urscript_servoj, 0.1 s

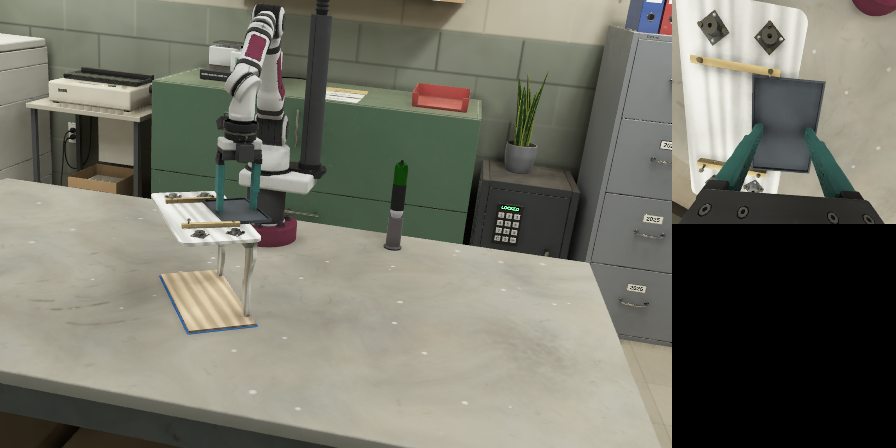R joints -6 21 98 -20 72 -51, 394 43 208, 0 -1 -100, -61 79 -1, 60. Camera 1778 473 669, -94 -15 -32, -19 98 9
servoj([-0.1107, 0.3669, 1.7043, -0.3497, 1.2571, -0.8955])
rq_move(62)

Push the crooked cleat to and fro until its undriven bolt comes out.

servoj([-0.1103, 0.3683, 1.7071, -0.3473, 1.2517, -0.8937])
